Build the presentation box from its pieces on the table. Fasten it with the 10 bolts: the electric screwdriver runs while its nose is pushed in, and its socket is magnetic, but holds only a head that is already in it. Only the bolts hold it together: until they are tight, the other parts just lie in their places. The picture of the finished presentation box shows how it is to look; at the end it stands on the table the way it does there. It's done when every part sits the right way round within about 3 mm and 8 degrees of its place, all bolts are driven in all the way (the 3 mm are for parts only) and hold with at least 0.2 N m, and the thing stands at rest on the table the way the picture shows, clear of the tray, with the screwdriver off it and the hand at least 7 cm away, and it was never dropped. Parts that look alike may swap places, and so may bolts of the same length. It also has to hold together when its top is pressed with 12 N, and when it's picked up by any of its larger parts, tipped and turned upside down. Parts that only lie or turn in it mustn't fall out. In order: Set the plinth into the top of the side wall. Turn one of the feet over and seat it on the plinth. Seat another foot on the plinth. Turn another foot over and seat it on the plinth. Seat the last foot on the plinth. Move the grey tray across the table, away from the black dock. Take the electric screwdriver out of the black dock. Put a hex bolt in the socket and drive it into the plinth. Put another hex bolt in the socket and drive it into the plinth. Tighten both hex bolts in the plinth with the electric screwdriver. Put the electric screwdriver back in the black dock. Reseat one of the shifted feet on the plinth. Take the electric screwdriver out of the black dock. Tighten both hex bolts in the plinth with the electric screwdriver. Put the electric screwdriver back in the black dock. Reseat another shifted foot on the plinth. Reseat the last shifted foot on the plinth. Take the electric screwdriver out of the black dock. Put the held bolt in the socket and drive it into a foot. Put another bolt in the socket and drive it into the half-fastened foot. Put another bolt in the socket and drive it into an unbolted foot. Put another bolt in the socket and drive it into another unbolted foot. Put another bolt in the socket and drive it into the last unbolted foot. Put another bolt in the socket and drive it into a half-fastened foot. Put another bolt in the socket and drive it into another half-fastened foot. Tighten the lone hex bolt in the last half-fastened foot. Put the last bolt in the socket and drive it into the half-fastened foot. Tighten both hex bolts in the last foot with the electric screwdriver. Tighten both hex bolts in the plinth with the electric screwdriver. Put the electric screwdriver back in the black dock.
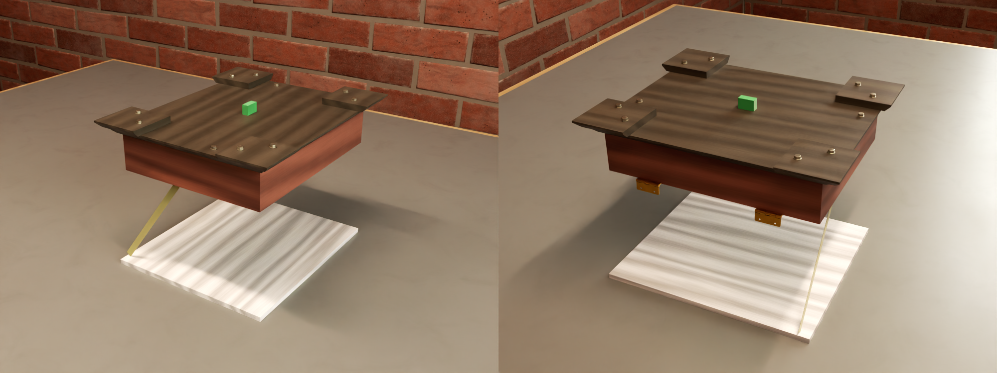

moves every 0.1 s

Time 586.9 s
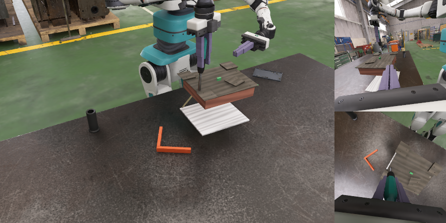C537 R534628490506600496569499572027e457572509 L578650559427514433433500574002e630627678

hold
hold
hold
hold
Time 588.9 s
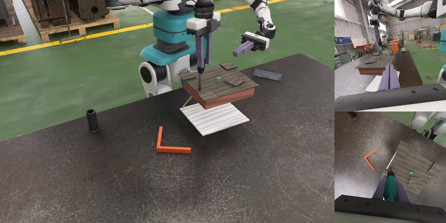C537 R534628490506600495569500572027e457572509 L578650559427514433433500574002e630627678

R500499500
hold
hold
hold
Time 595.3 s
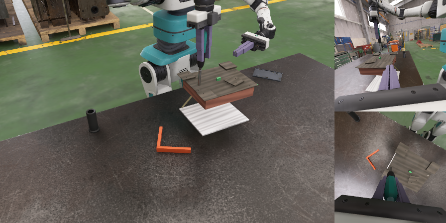C537 R534622490505600494569500572027e458570509 L578650559427514433433500574002e630627678

hold
hold
hold
hold
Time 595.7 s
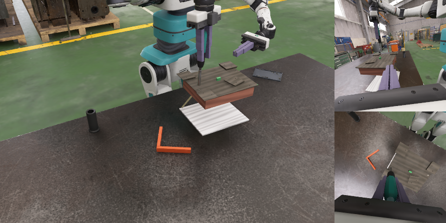C537 R534622490505600494569500572027e458570509 L578650559427514433433500574002e630627678

hold
hold
hold
hold
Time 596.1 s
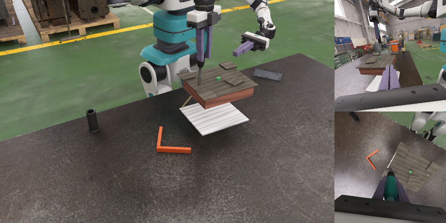C537 R534622490505600494569500572027e458570509 L578650559427514433433500574002e630627678

hold
hold
hold
hold
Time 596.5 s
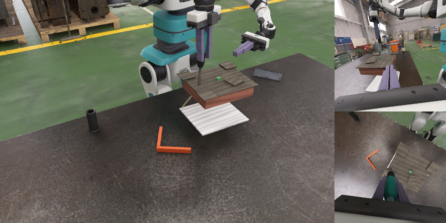C537 R534622490505600494569500572027e458570509 L578650559427514433433500574002e630627678

hold
hold
hold
hold
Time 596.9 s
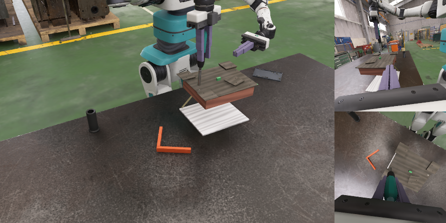C537 R534622490505600494569500572027e458570509 L578650559427514433433500574002e630627678

hold
hold
hold
hold
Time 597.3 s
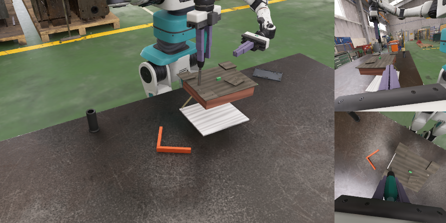C537 R534622490505600494569500572027e458570509 L578650559427514433433500574002e630627678

hold
hold
hold
hold
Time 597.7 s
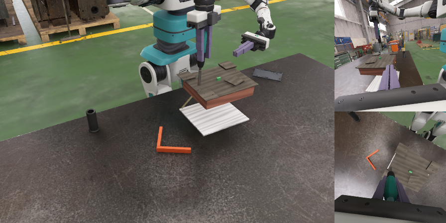C537 R534622490505600494569500572027e458570509 L578650559427514433433500574002e630627678

hold
hold
hold
hold
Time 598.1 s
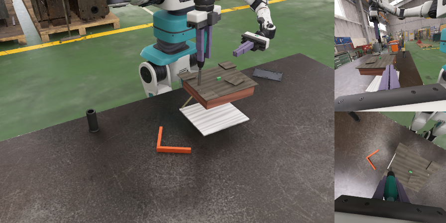C537 R534622490505600494569500572027e458570509 L578650559427514433433500574002e630627678

hold
hold
hold
hold
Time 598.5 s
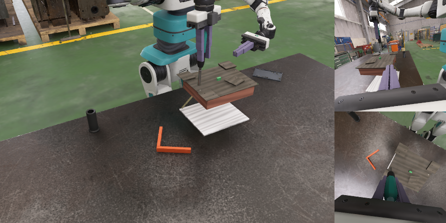C537 R534622490505600494569500572027e458570509 L578650559427514433433500574002e630627678

R500498501
R500495501
R502493501
R507493505e506493501
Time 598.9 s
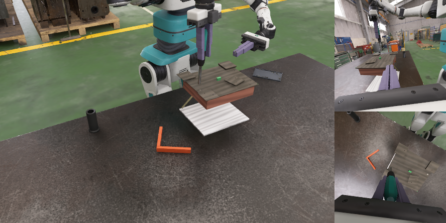C537 R534620491505600494569500572027e458569509 L578650559427514433433500574002e630627678

R514493511
R523494520499500499500
R530495527
R536497530499500499500
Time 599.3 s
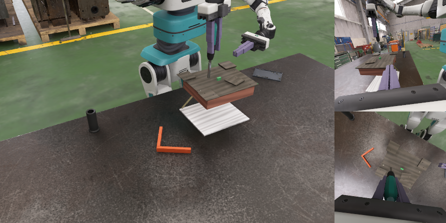C537 R545618500506600493569501572027e465566509 L578650559427514433433500574002e630627678

R539499531e533489501
R539499531499500499500
R538499531499500498500
R537499531
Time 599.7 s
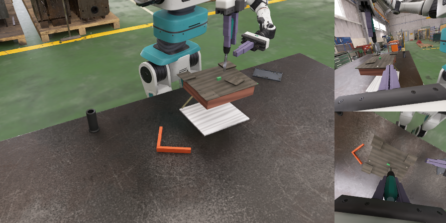C537 R562618514508599492569501572027e481561510 L578650559427514433433500574002e630627678

R537499529500500498500e535492509
R535502528
R530505525499500499500
R522510519
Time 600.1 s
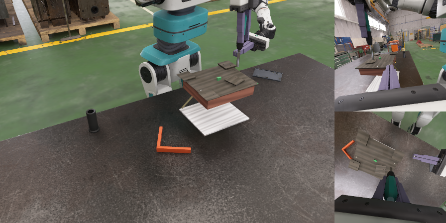C537 R577620525509599491569501572027e496559514 L578650559427514433433500574002e630627678

R513513513
R506512507
R501508503500499499500
R499504501
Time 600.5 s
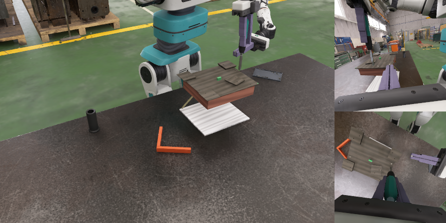C537 R579625528510599490569500573027e500561515 L578650559427514433433500574002e630627678

hold
hold
hold
hold
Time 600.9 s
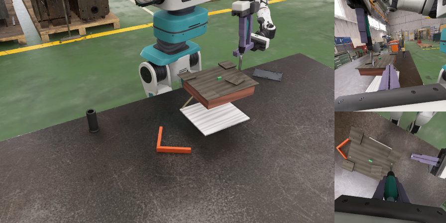C537 R579625528510599491569500573027e500561515 L578650559427514433433500574002e630627678

hold
hold
hold
hold
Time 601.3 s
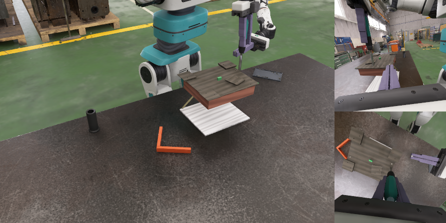C537 R579625528510599491569500573027e500561515 L578650559427514433433500574002e630627678

hold
hold
hold
hold
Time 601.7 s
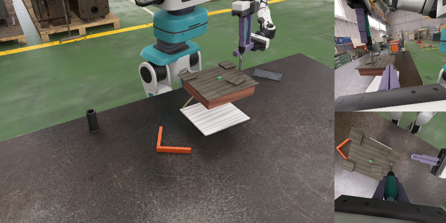C537 R579625528510599491569500573027e500561515 L578650559427514433433500574002e630627678

hold
hold
hold
hold
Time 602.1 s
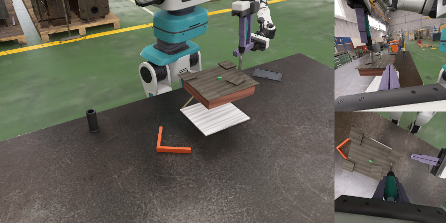C537 R579625528510599491569500573027e500561515 L578650559427514433433500574002e630627678

hold
hold
R500501500
R499502500
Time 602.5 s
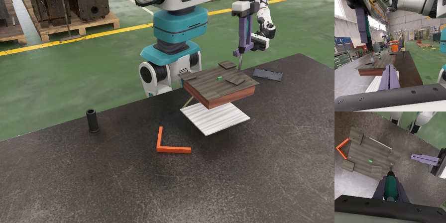C537 R579626528510599491569500573027e500561515 L578650559427514433433500574002e630627678

R498502503
R497501506
R497500507
R497499506
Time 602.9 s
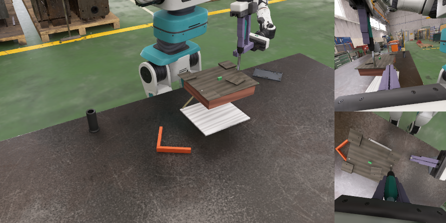C537 R578626530510599491569500573027e499562515 L578650559427514433433500574002e630627678

hold
R499499501
hold
hold
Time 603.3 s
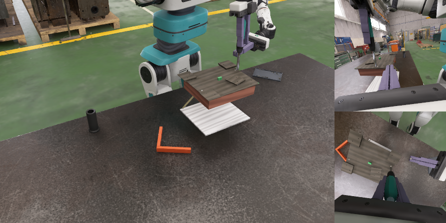C537 R578626531510599491569500573027e499561514 L578650559427514433433500574002e630627678

hold
hold
R499500502
R496500505
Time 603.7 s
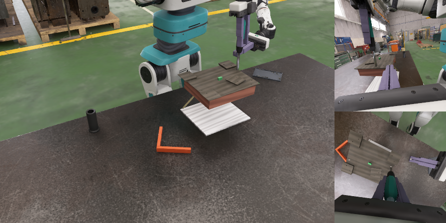C537 R577627531510599491569500573027e499561514 L578650559427514433433500574002e630627678

R494500505
R496501502
R499503500
R499506500
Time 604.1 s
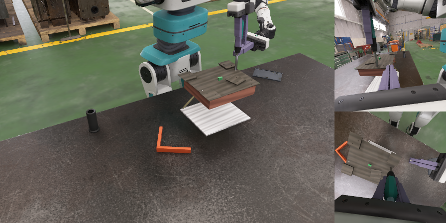C537 R576627532511599490569500573027e498562514 L578650559427514433433500574002e630627678

R499507500
hold
hold
hold
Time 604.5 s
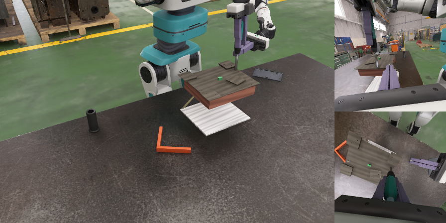C537 R576628532511599491569499573027e497562514 L578650559427514433433500574002e630627678

hold
R499503501
R498503501500500501500
R499504499
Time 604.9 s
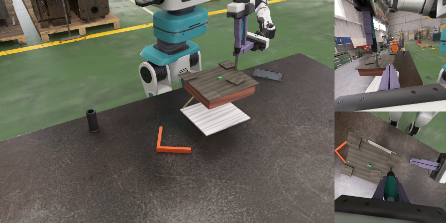C537 R576628532511599490569500572027e498562514 L578650559427514433433500574002e630627678

R500503499
R501502500
hold
R499502501
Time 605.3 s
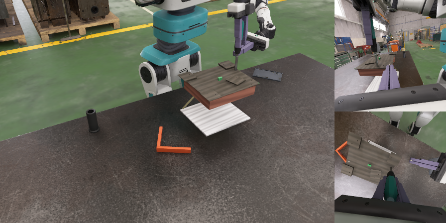C537 R576628532510599490569501572027e498562514 L578650559427514433433500574002e630627678

R498502501
R499500500
R500500500e501496501
hold
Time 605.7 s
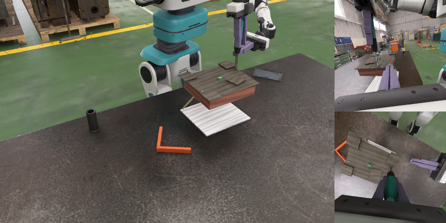C537 R576628532511599489569500572027e497561514 L578650559427514433433500574002e630627678

hold
hold
hold
hold
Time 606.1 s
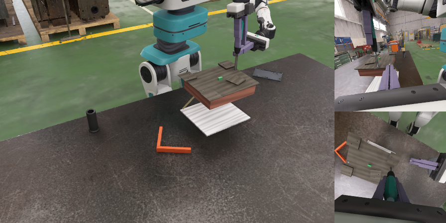C537 R576628532511599490569500572027e497561514 L578650559427514433433500574002e630627678

hold
hold
hold
hold
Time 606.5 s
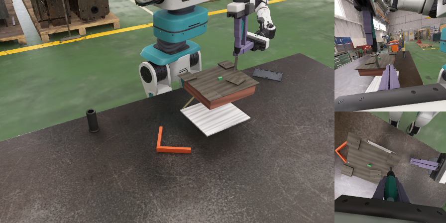C537 R576628532510599490569500572027e498561514 L578650559427514433433500574002e630627678

hold
hold
hold
hold
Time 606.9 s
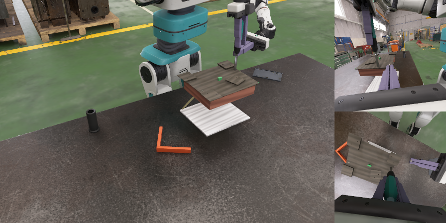C537 R576628532509599490569501572027e498561514 L578650559427514433433500574002e630627678

R500504500
R501507499
R501507499
R502506500
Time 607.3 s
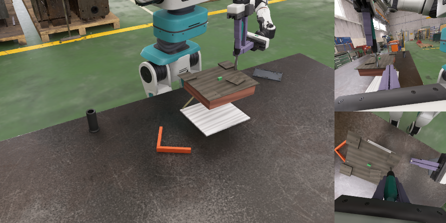C537 R576629532511599491568499573027e498562514 L578650559427514433433500574002e630626678

R501501501
R500498501
R500498500
hold
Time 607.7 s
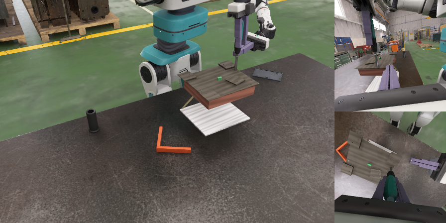C537 R576628532510599490569501573028e498561514 L578650559427514433433500574002e630627678

R500500500
hold
hold
hold
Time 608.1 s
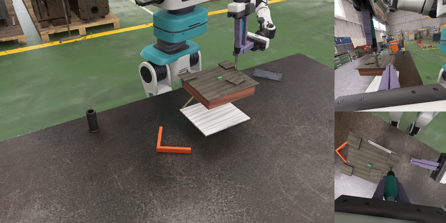C537 R576628532510599490569500572027e498561514 L578650559427514433433500574002e630627678

hold
hold
hold
hold
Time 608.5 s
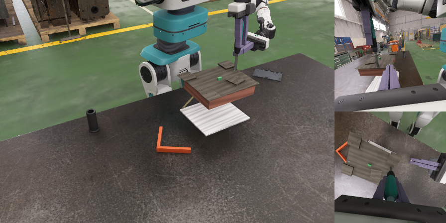C537 R576628532509599490569501572027e499561514 L578650559427514433433500574002e630627678

hold
hold
hold
R500501500
